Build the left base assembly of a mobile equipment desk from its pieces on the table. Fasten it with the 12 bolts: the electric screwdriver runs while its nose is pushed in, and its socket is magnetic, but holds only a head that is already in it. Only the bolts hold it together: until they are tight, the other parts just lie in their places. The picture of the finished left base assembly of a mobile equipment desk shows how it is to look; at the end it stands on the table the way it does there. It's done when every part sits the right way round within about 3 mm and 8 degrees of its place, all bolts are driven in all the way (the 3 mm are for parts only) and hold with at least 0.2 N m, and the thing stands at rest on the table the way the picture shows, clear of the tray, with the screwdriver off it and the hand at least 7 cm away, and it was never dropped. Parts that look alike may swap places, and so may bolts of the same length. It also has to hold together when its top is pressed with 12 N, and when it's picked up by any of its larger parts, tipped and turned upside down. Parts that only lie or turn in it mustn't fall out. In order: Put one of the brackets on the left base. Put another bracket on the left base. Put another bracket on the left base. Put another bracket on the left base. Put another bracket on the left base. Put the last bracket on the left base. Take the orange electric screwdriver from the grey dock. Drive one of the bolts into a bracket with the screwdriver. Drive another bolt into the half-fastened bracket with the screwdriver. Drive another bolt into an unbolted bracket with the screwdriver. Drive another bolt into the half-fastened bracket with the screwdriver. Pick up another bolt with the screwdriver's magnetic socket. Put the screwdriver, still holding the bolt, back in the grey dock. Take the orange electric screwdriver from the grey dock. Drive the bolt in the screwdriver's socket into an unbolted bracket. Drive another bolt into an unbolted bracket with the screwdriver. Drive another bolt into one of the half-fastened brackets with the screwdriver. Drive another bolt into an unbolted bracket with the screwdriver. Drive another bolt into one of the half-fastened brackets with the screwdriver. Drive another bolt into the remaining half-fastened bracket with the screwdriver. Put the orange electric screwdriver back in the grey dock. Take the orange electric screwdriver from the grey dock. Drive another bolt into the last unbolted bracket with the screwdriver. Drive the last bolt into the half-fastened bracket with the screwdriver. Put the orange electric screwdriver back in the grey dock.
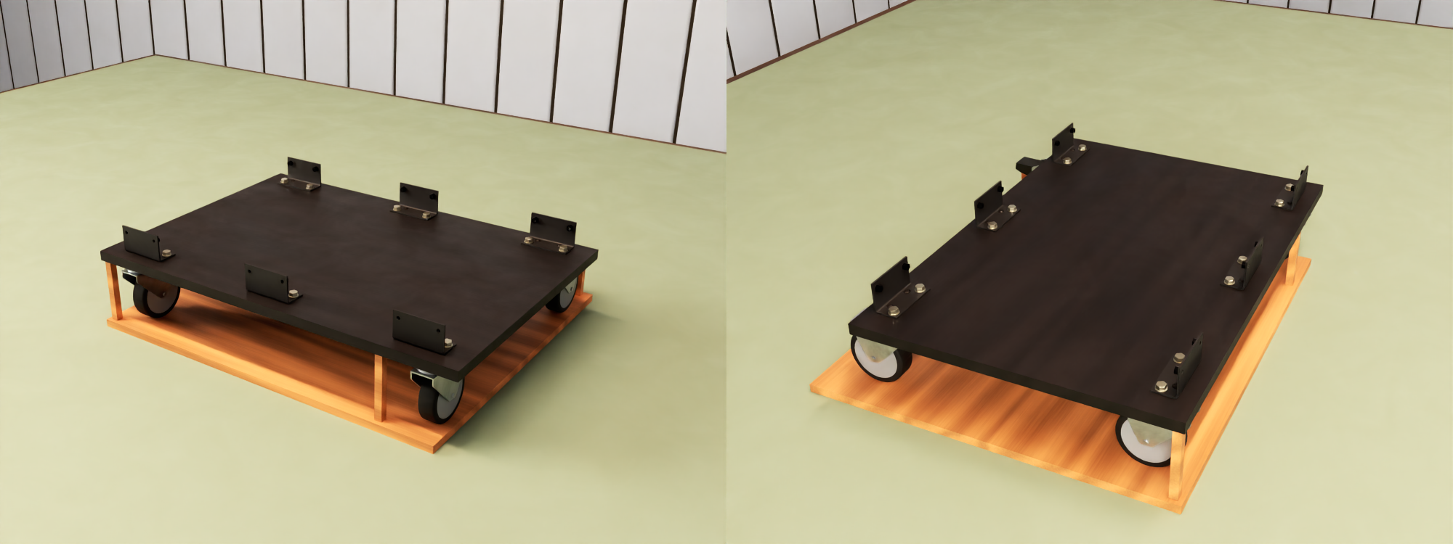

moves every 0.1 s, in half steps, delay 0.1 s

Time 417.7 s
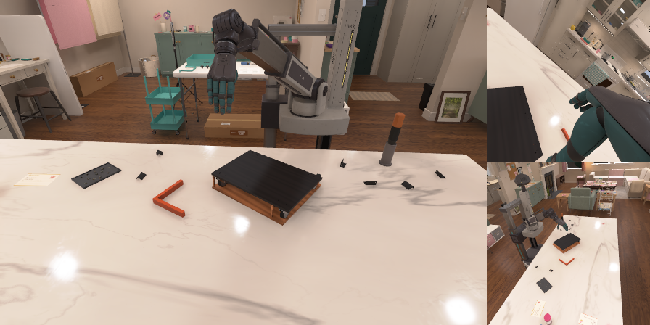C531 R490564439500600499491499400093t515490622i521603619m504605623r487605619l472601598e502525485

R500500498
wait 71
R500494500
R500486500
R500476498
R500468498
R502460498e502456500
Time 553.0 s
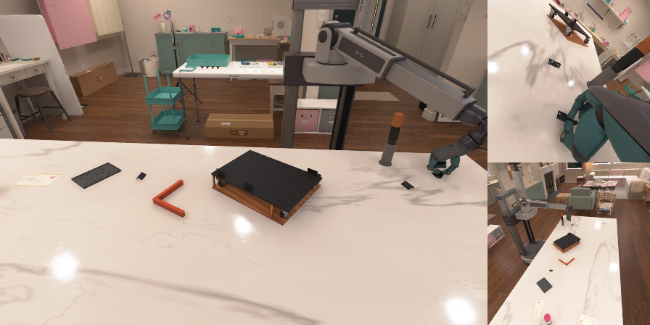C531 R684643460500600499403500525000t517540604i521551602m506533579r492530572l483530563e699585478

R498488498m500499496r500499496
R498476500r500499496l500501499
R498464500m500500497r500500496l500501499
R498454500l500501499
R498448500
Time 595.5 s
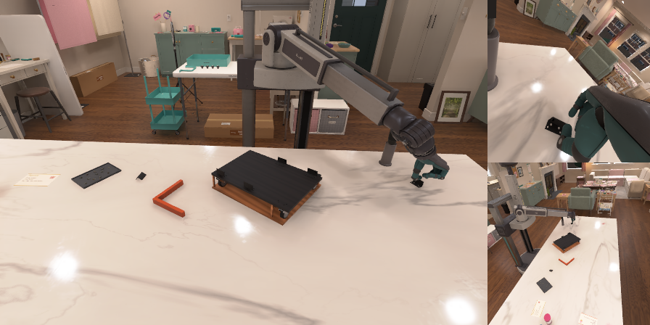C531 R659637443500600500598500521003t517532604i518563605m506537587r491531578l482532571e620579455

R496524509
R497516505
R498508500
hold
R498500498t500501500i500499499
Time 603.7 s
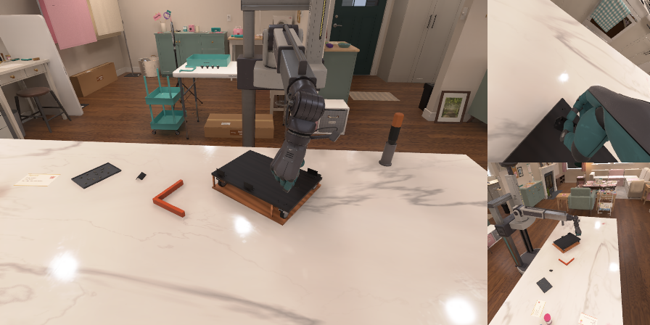C531 R533614406513592537445538426000t518540604i520552602m506533573r492529565l483531558e540554434

R476502493504522499500
R480502492504520499500
R477502491504520499500
R473506488504520499500
R473506490502514500500
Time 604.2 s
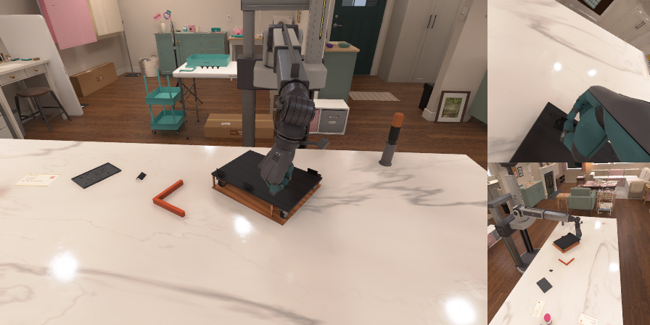C531 R526614403522590537431541441000t518540604i520552602m506533573r492529565l483531558e534554428

R480504494500506500500
R489502496500502500500
R496500499
hold
hold
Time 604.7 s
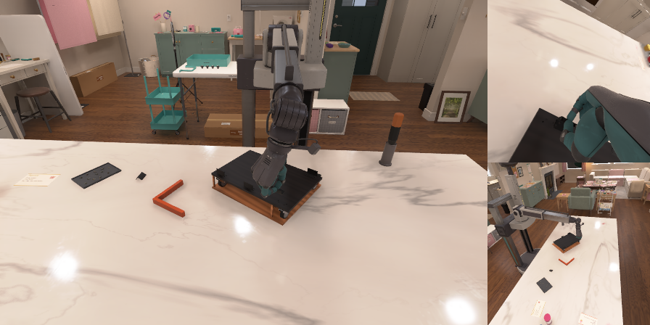C531 R522615401525590536427542446000t518540604i520552602m506533573r492529565l483531558e530555426

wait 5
Ri500498499
R502506498t501502499m500500501r499500500l500500502
R505516497500498498500i500499499m500500502r499500501l500500503
R509526494500496498500m500501504r499500502l500500504
R509534494500494498500t500501499m500501504r500500503l501500504
R509534494m500501504r500500503l501500504
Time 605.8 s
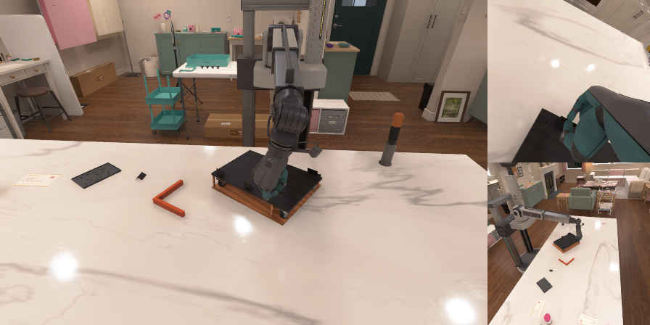C531 R524618401525590536428542445000t518540604i520552602m506533575r492529567l483531560e531558425

R505528495i500499500m500501504r500500502
R502518498r500501502l500501503
R500510500m500501503l500501503
R498506500r500500501
R498506500
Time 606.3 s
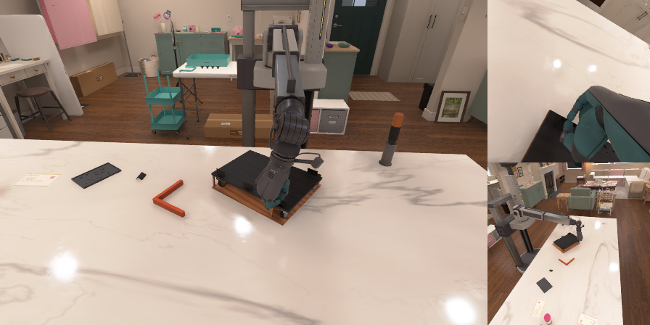C531 R525625400525590536429543444000t518539604i520552603m507534580r492530572l483531565e532563424

R498506500m500500501
R498504502t500501500m500500501l500500501
R500504502r499500500
R502502502
R500500502
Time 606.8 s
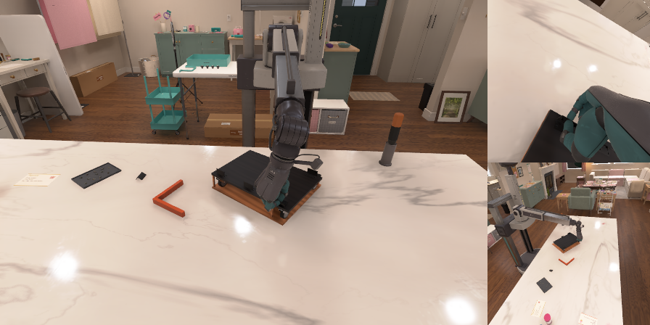C531 R525626400525590536429543444000t518539604i520552603m507534582r492530573l482531566e532564425

R499500504l501500501
R499500504498500502500m500500501
R499500504495500503500
R502500502490500509500
R506500501485500514500
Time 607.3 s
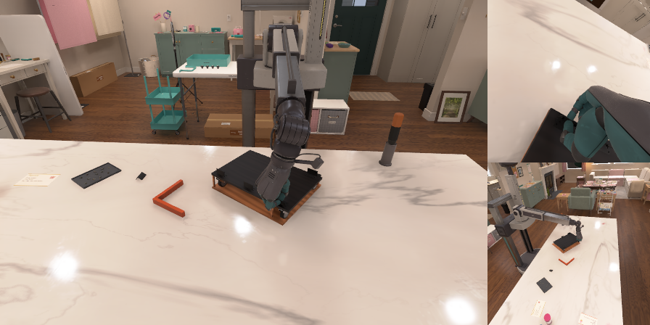C531 R525626401524591535429541443000t517539604i520552602m507534582r491530574l482531566e533564427

R506498501481500515500
R504498501479500515500
R500500502479500517500
R498500502481500517500
R498502502486500511500
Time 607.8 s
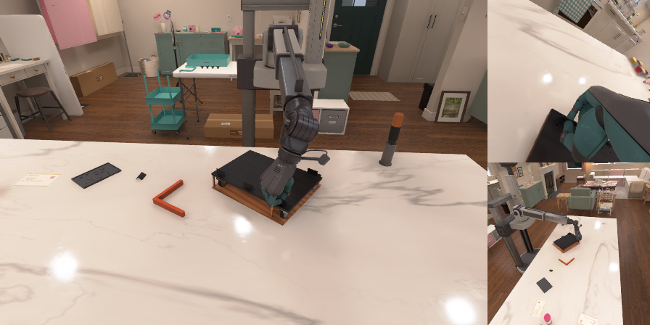C531 R526626401511598519424520438000t517539604i520552603m507534582r491530574l482531566e540566436

R500502500490500509500
hold
hold
hold
hold
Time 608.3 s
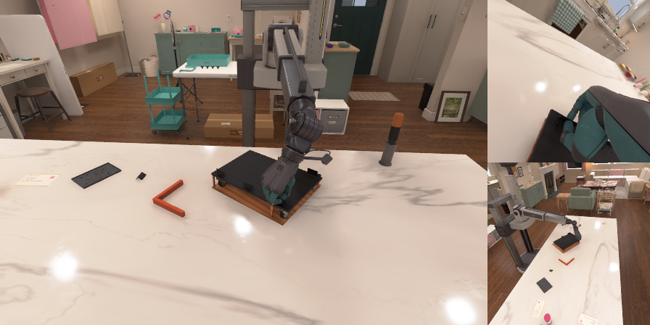C531 R526626400504599511424510436000t517539604i520552602m507534582r491530574l482531566e543568440

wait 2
Rt500501500i500499500l500500501
Rt500499500i500501500l501500500
Rl501500500
Rt500498500i500501500l501500500
Rt500498500i499502501
Rt500496500i499504501
Rt500493501i498509502m500501502r500500502l500501502
Ri499508501m500501503r500501503
Rt500498500m500501503l500501502
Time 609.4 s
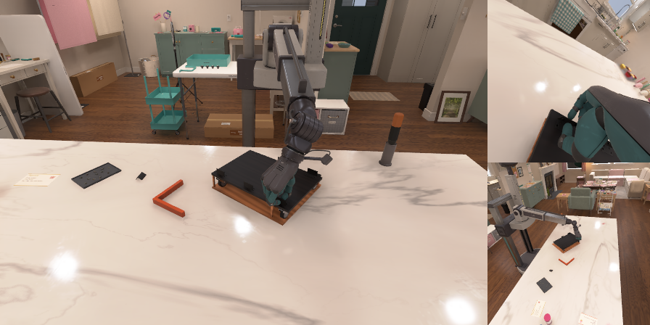C531 R526626400504599511423510436000t517533604i519560604m507535584r491530575l482531567e543568440

Rt501501499r500501502l500501503
Rm500501501
R500498500t500501500
R500494500
R498486502
R495476503m499500501
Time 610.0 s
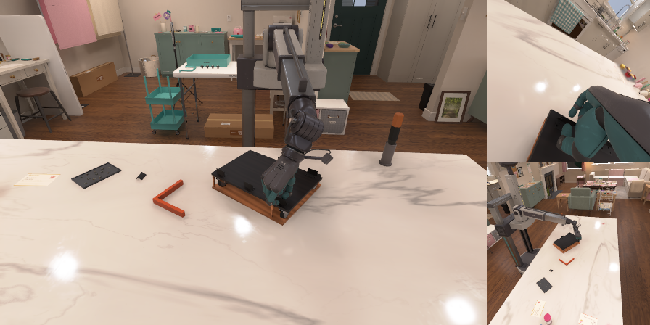C531 R526625400504599511423510436002t517533604i518563604m507536586r491531578l482532570e543567440

R491472506
R488474509
R486480509
R490488509
R495494505
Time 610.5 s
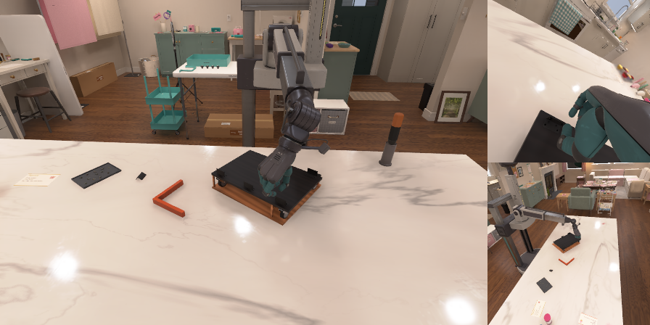C531 R523619403504599511423510436002t517533604i518563604m506536587r491531578l482532570e541562442

R497498503
hold
hold
hold
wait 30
R500492500
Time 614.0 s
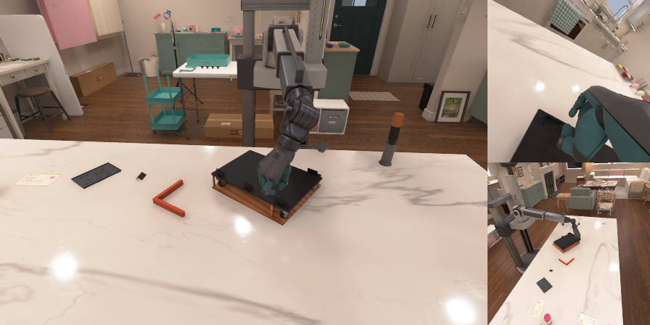C531 R523618403504599511423510436002t517533604i518563604m506536587r491531578l482532570e541561443

R498482500
R498474500
R496468499
R498474498
R498486498
